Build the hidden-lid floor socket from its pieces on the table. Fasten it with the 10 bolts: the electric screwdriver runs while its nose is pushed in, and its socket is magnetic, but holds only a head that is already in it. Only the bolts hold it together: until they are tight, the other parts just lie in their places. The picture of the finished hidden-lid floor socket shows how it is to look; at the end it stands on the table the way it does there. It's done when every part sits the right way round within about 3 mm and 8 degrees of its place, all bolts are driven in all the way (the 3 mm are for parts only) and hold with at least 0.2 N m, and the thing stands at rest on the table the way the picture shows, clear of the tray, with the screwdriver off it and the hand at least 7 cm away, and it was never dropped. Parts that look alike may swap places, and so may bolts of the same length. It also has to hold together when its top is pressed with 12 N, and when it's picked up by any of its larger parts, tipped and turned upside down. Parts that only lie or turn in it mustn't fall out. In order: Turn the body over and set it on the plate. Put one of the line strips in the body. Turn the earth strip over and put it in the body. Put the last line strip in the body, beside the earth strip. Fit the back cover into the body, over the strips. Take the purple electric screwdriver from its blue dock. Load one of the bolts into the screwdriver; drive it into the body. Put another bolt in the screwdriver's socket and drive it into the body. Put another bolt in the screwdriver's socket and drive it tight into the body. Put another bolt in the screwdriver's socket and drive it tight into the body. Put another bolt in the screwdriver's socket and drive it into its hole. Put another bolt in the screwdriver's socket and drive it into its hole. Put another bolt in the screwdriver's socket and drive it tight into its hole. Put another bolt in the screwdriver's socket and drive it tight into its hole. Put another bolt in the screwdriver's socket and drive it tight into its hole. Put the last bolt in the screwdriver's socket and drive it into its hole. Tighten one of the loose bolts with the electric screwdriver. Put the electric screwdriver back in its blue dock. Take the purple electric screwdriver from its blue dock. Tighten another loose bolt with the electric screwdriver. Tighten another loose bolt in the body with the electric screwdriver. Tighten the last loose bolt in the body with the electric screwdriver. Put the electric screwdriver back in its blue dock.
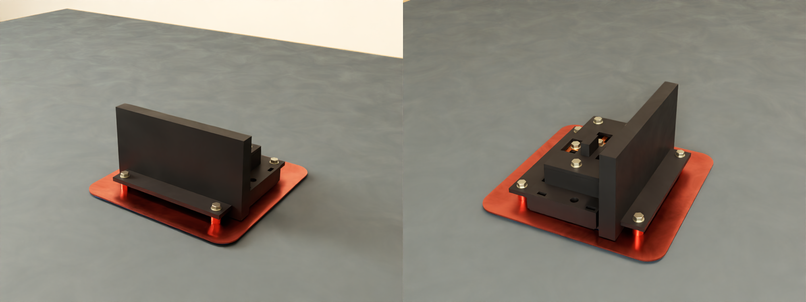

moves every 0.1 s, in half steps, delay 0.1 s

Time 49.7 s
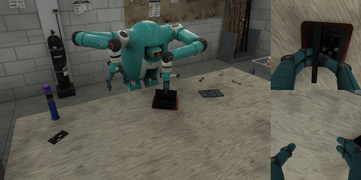C529 R471622488500600500574500568099t500441645i512558647m488558647e413564535 L545651518500600499481499402001t500508643i512490645m488490645e606587561

Li500522489m500521489
hold
hold
hold
hold
L501500503
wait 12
Lt500480488i500517492m500516492
Lt500493497i500506498m500506498
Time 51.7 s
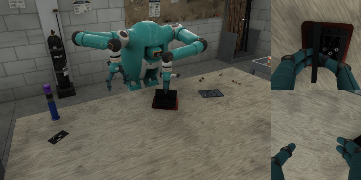C529 R471622488500600500574500568099t500441645i512558647m488558647e413564535 L545651518500600499481499402001t500508643i512490645m488490645e606587561

Lt500501500i500499500m500499500
Lt500502500i500498500m500498500
Lt500504500i500496500m500496500
Lt500509500i500492500m500491500
Lt500516501i500487501m500487501
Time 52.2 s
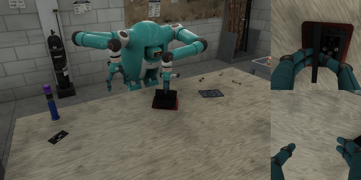C529 R471622488500600500574500568099t500441645i512558647m488558647e413564535 L545651518500600499481499402010t500513644i512486645m488486645e607587561

L500500500t500513501m500490501
Lt500508501m500493501
hold
hold
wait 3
L500496500t500505500i500494500m500495500
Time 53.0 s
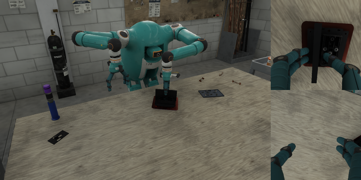C529 R471622488500600500574500568099t500441645i512558647m488558647e413564535 L546651518500600499481499402033t500526645i512476646m488475646e607587561

L499490502t500512500i500488500m500488500
L499482502t500505500i500495500m500495500
L502470501t500510500i500490500m500490500
L502458501t500514500i500485500m500485500
L500454500t500520500i500479500m500480500
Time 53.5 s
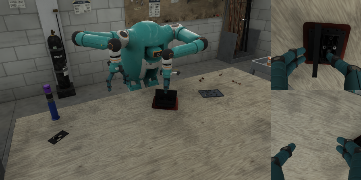C529 R471622488500600500574500568099t500441645i512558647m488558647e413564535 L546646519500600499481499402053t500536645i512466646m488466646e607585561

L500458500i500484500m500484500
L500470500t500509500
L500482500
L500490500
hold
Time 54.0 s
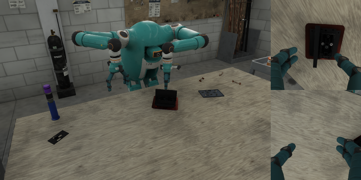C529 R471622488500600500574500568099t500441645i512558647m488558647e413564535 L546637519500600499481499402089t500553645i512448647m488448647e607580561

L500500500
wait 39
Lt500498500i500501500m500501500
L500496500t500494500i500503500m500503500
L502488501500498500500t500482499i500512500m500512500
L514480508500490500500t500471496i500522499m500521499
L530478517500480500500t500465492i500527497m500527497
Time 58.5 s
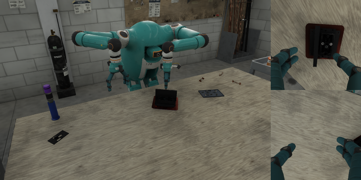C529 R471622488500600500574500568099t500441645i512558647m488558647e413564535 L546635519500600499482499402072t500543645i512454647m488454647e609578562

L548488529500468500500t500511501i500495500m500495500
L566502542501458503500i500486501m500486501
L580510550501452503500
L586514555500450500500
L587516558500448500500e582500562
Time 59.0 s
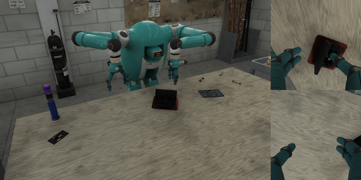C529 R471622488500600500574500568099t500441645i512558647m488558647e412564535 L561634528500600498514498401074t500546646i512455647m488455647e623579569

L585518557502448501500
L581518555502448501500
L582516553502448501500
L584516554502450501500
L583516556502448501500
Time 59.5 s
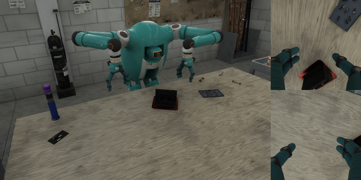C529 R471622488500600500574500568099t500441645i512558647m488558647e412564535 L584638544500600498560499420079t500549646i512453647m488452647e644579589

L582514558502448501500
L586514560500450500500
L585512557500450500500e536474603
L587512554502448501500
L585514553502450501500
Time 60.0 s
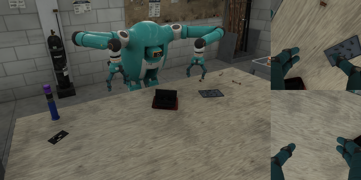C529 R471622488500600500574500568099t500441645i512558647m488558647e412564535 L607642560500600498591499458079t500549646i512453647m488452647e657576616

L585514557500450500500
L585514557500448500500
L588516556501448503500
L588516556501448503500
L587514558500448500500
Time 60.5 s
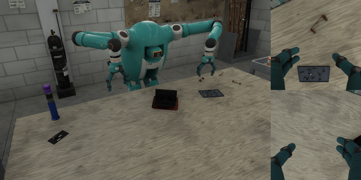C529 R471622488500600500574500568099t500441645i512558647m488558647e412564535 L634647577499600498599501512079t500549646i512453647m488452647e658565647

L584516559500450500500
L581518560502450501500
L577518555502452501500
L569516544500458500500
L554514531501468498500
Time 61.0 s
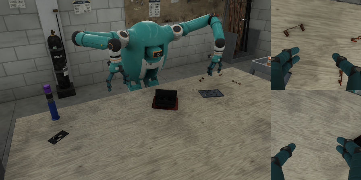C529 R471622488500600500574500568099t500441645i512558647m488558647e412564535 L656652593498600498583502556079t500549646i512453647m488452647e654557660

L536508518501480498500
L520504509500488500500
hold
hold
hold
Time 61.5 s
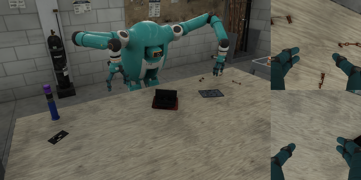C529 R471622488500600500574500568099t500441645i512558647m488558647e413564535 L663653596499600498574502567079t500549646i512453647m488452647e653557661

hold
B500499500
B498495500
B496489500
B493481500
B490475500
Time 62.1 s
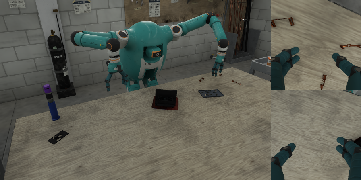C529 R468622488500600500574500568099t500441645i512558647m488558647e410564535 L660653596499600498574502567079t500549646i512453647m488452647e651557661

B489471499
B488469499
B488467500
B488468500
B489471500
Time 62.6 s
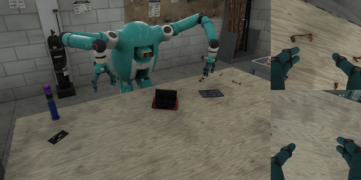C529 R449622487500600500574500567099t500441645i512558647m488558647e393564534 L641653595499600498574502567079t500549646i512453647m488452647e634557659

B491475500
B493481500
B495487500
B498494500
hold
